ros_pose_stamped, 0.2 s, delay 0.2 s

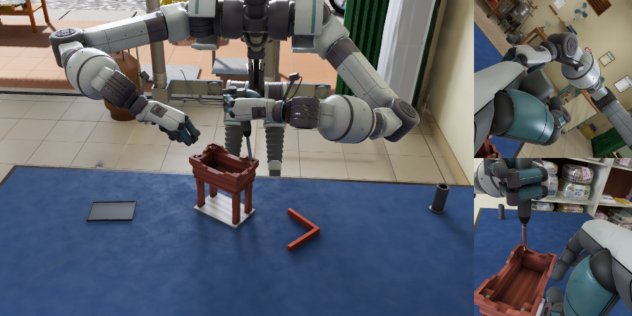R 637 -177 1037, -25 34 -91, 50 84 18, 2, tips 24 42 133, 27 74 135, 9 54 93. L 538 -60 1142, -79 -59 -14, -60 80 4, 0, tips 48 -80 126, 30 -52 80, 8 -50 80. Base. Camera 1868 71 1803, -83 -7 -55, -8 100 0
right_pose: {position: {x: 0.6367, y: -0.1770, z: 1.0374}, orientation: {x: -0.242, y: -0.945, z: -0.137, w: 0.169}}
right_gripper: {position: 0.0021}
right_thumb: {thumb_x: 0.0242, thumb_y: 0.0419, thumb_z: 0.1329}
right_index: {index_x: 0.0267, index_y: 0.0745, index_z: 0.1348}
right_middle: {middle_x: 0.0089, middle_y: 0.0543, middle_z: 0.0928}
left_pose: {position: {x: 0.5378, y: -0.0605, z: 1.1419}, orientation: {x: 0.251, y: -0.710, z: 0.195, w: 0.628}}
left_gripper: {position: 0.0000}
left_thumb: {thumb_x: 0.0475, thumb_y: -0.0802, thumb_z: 0.1257}
left_index: {index_x: 0.0300, index_y: -0.0523, index_z: 0.0803}
left_middle: {middle_x: 0.0079, middle_y: -0.0501, middle_z: 0.0804}
base: {forward: 0.0000, left: 0.0000, turn_left: 0.000}

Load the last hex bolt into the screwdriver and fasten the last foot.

right_pose: {position: {x: 0.6365, y: -0.1769, z: 1.0373}, orientation: {x: -0.242, y: -0.946, z: -0.137, w: 0.169}}
right_gripper: {position: 0.0018}
right_thumb: {thumb_x: 0.0243, thumb_y: 0.0425, thumb_z: 0.1329}
right_index: {index_x: 0.0267, index_y: 0.0744, index_z: 0.1347}
right_middle: {middle_x: 0.0089, middle_y: 0.0543, middle_z: 0.0930}
left_pose: {position: {x: 0.5427, y: -0.0525, z: 1.1472}, orientation: {x: 0.238, y: -0.697, z: 0.208, w: 0.643}}
left_thumb: {thumb_x: 0.0444, thumb_y: -0.0891, thumb_z: 0.1196}
left_index: {index_x: 0.0311, index_y: -0.0572, index_z: 0.0703}
left_middle: {middle_x: 0.0082, middle_y: -0.0521, middle_z: 0.0764}
base: {forward: 0.0000, left: 0.0001, turn_left: 0.000}
